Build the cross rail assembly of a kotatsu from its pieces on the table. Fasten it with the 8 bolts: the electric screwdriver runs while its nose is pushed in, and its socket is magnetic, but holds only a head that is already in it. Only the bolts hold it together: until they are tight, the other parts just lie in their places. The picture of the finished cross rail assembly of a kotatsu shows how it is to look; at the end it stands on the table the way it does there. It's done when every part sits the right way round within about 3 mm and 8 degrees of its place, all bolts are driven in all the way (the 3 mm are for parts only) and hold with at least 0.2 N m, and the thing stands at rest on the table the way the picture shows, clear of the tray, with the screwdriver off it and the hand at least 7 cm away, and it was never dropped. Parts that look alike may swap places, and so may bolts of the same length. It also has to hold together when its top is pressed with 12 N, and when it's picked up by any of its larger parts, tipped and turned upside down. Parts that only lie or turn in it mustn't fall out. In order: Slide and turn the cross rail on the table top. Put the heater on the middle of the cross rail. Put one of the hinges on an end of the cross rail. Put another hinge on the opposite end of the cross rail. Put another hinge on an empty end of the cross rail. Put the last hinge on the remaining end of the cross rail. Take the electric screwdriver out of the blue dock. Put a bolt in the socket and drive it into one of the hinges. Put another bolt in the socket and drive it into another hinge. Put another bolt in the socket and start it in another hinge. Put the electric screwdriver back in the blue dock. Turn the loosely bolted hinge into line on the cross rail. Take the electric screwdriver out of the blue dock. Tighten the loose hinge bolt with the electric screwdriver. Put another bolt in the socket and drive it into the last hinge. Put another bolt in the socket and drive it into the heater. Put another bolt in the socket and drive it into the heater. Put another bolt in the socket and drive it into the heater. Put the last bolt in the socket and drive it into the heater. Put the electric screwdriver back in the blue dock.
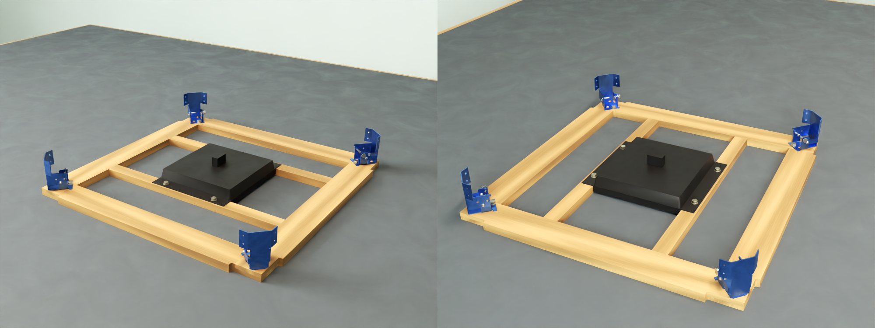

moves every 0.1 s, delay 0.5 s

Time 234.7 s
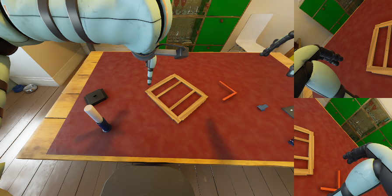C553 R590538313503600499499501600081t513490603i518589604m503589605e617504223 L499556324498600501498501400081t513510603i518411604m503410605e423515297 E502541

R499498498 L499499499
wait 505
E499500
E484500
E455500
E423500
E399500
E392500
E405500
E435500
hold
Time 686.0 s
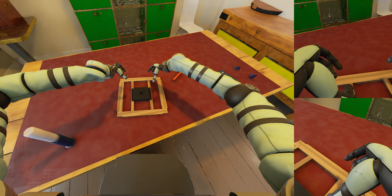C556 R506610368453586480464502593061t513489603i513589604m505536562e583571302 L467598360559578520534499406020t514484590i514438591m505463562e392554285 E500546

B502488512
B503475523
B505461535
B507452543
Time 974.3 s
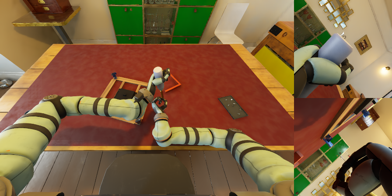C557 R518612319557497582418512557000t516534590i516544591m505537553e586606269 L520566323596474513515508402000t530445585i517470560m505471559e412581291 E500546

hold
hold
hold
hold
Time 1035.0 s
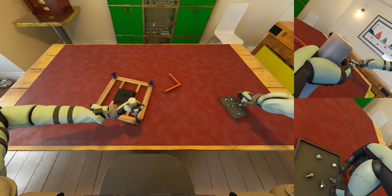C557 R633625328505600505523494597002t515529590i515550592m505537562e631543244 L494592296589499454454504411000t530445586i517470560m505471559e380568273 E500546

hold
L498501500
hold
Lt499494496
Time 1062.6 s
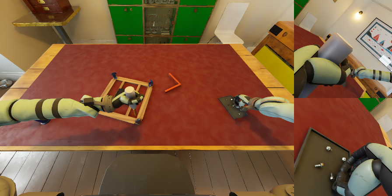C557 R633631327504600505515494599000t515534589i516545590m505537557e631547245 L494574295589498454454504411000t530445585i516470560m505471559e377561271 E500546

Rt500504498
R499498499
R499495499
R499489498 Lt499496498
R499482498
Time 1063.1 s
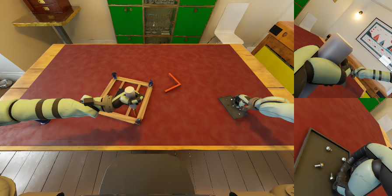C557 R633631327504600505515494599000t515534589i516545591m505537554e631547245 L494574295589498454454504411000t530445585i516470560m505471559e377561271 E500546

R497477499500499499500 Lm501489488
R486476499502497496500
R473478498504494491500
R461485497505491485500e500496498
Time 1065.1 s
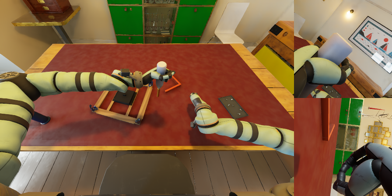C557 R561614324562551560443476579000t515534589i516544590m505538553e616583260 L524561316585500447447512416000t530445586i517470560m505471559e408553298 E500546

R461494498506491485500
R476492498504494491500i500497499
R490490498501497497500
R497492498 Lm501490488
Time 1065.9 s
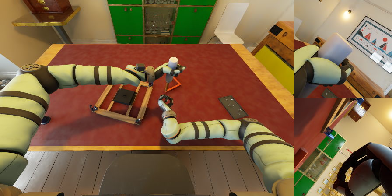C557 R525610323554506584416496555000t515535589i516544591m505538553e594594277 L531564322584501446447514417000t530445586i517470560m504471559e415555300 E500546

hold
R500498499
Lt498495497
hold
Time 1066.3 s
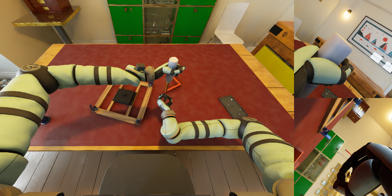C557 R525609323554506584416496554000t515535590i516544591m505538553e594594277 L531564322584501446447514417000t530445586i517470560m505471559e415555301 E500546

hold
hold
hold
hold
Lm499489488
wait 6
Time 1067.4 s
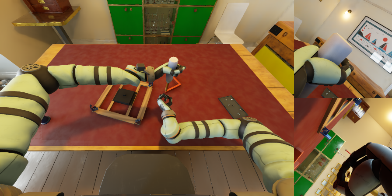C557 R525609323554507584416496554000t515535590i516544591m505538553e594594277 L531564322584501446447514417000t530445586i517470560m504471559e415555301 E500546

Lm501490488
hold
hold
Li502493485
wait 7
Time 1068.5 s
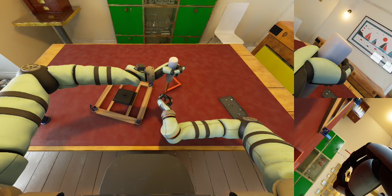C557 R525609323554507584416496554000t515535590i516544591m505538553e594594277 L531564322584501446447514417000t530445586i517470559m504471559e415555301 E500546

hold
Lm499489488
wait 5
Li501492486
Lm501489488
hold
hold
Li502492486
hold
hold
Ri500496498
L500498499500499500500
L501498500500496500500
Rt501505497 L502498501500492499500
L502498501501488499500
L502498500501486499500m499489488
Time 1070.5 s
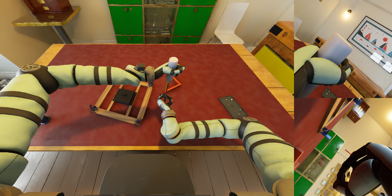C557 R525609323554507584416496554000t515535590i516544591m505538553e594594277 L531564322584501446447514416000t530445586i516470559m505471559e415555301 E500546

L501498501500485498500
L500498503500486498500
L500498503500489499500
L500498501500493499500
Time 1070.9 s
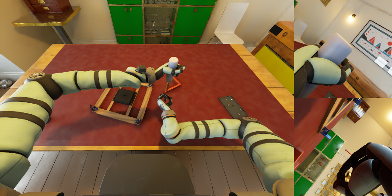C557 R525609323554507584416496554000t515535590i516544591m505538553e594594277 L532564323590500456457514411000t530445586i516470559m505471559e414568297 E500546

L500499500500496499500
hold
Lm501489488
hold
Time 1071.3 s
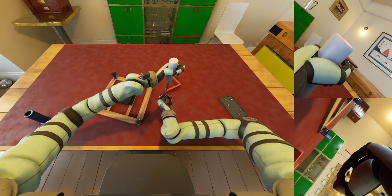C557 R525609323554507584416496554000t515535590i516544591m505538553e594594277 L532564325596498474474515404000t530445586i516470559m504471559e423597283 E500546

hold
hold
hold
hold
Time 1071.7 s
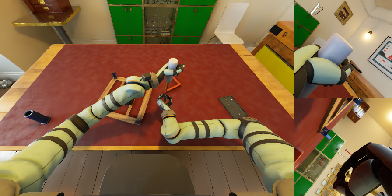C557 R525609323554507584416496554000t515535590i516544591m505538553e594594277 L532564325597497477478515404000t530445586i516470559m505471559e425600281 E500546

hold
hold
hold
hold
hold
hold
hold
Lm500489488
hold
hold
hold
hold
Lm499489488
hold
hold
hold
hold
hold
Lm501489488
Li502492487
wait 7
Rt500505497
hold
hold
hold
Li502492486
hold
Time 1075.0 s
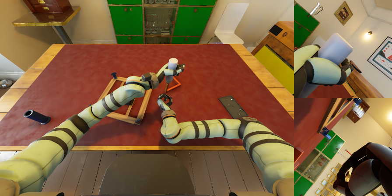C557 R525609323554507584416496554000t515535590i516544591m505538553e594594277 L532564325597497477478515404000t530445586i517470560m505471559e425600281 E500546

Lt498496496
Lm499489488
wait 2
Lt499496498
hold
Lt499497499
Lm501489488
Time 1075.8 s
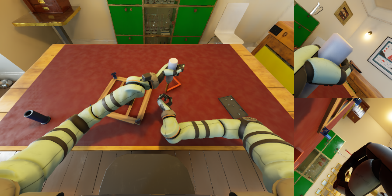C557 R525609323554507584416496554000t515535590i516544591m505538553e594594277 L532564325597497477478515404000t530445584i517470560m504471559e425600281 E500546

hold
hold
hold
Lt498496499
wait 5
Lt498495497i501492486
hold
Lm499489488
hold
R499498501
R497498505 Lt499495496
R495498509
R494497511
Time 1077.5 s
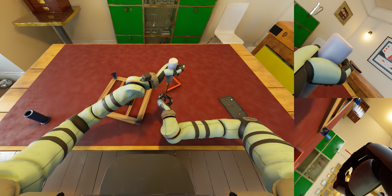C557 R525609323554507584416496554000t515535590i516544591m505538553e594594277 L532564325597497477478515404000t530445586i516470560m505471559e425600281 E500546

R494495510e494494510 Lm501489488
R496494504
R498494500 Li502492486
R499495499
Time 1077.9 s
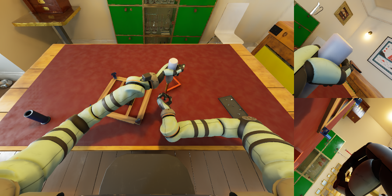C557 R524609326554507584416496554000t515535590i516544591m505538553e593594278 L532564325597497477478515404000t530445585i516470560m504471559e425600281 E500546

Lt498496498
hold
hold
hold
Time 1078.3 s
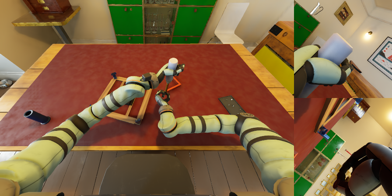C557 R522607329554507584416496554000t515535590i516544591m505538553e591592281 L532564325597497477478515404000t530445585i516470560m505471559e425600281 E500546

hold
R501498498
hold
hold
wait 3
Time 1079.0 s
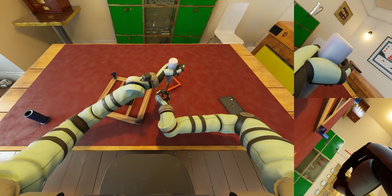C557 R522607329554507584416496554000t515535590i516544591m505538553e591592281 L532564325597497477478515404000t530445585i517470560m505471559e425600281 E500546

hold
R500497499 Lm499489488
R500495499
R500495499
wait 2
R499500498
R500502499 Lm500489488
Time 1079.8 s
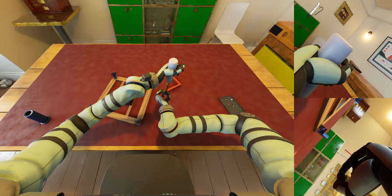C557 R522607328554507584416496554000t515535590i516544591m505538553e591592281 L532564325597497477478515404000t530445585i517470560m504471559e425600281 E500546

R500503499
R500502499
Lm501489488
Ri501497499
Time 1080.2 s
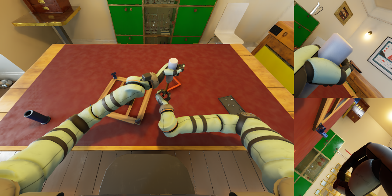C557 R522606328554506584416496554000t515535590i516545591m505538553e591592281 L532564325597497477478515404000t530445585i517470560m504471559e425600281 E500546

hold
hold
Rt500504497i500498499
R500499499m500500501
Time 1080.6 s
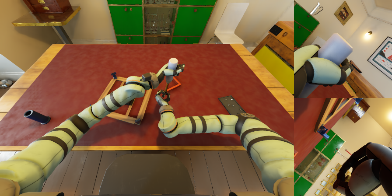C557 R523608328554506584416496554000t515535590i516544591m505538553e591592280 L532564325597497477478515404000t530445585i517470560m504471559e425600281 E500546

R500502498m500499502
R502503494
R505501489
R505500487m500500501 Lt499496498
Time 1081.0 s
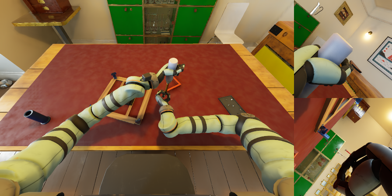C557 R523608328554507584416496554000t515535590i517544591m505538553e591592280 L532564325597497477478515404000t530445585i517470560m505471559e425600281 E500546

R504499490
R502499494
L500498499500500501500
hold
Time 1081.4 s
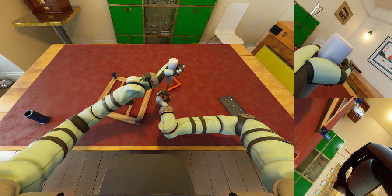C557 R524609326554507584416496554000t515535590i516544591m505537555e593593278 L532564325597497477478515404000t530445585i517470560m505471559e425600281 E500546

Lm499489488
Ri500498500
hold
hold
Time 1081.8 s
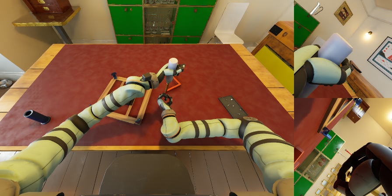C557 R525609324554507584416496554000t515535590i516544591m505537555e594594277 L532564325597497477478515404000t530445586i517470560m505471559e425600281 E500546

hold
Rt501504498
hold
Lt498496497m501489488
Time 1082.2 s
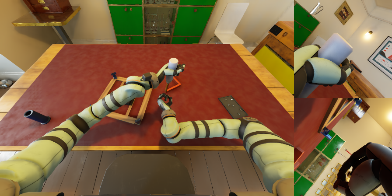C557 R525609324554506584416496554000t515535590i516544591m505537555e594594277 L533564325597497477478514404000t530445586i517470560m504471559e425600281 E500546

hold
hold
hold
hold
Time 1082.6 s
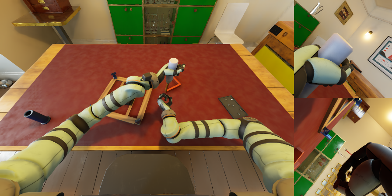C557 R525609324554507584416496554000t515535590i516544592m505537555e594594277 L533564325597497477478514404000t530445586i517470560m504471559e425600281 E500546

Lt498496498
hold
hold
hold
hold
hold
Lm499489488
hold
hold
hold
hold
hold
hold
Ri500497499 Lm501489488
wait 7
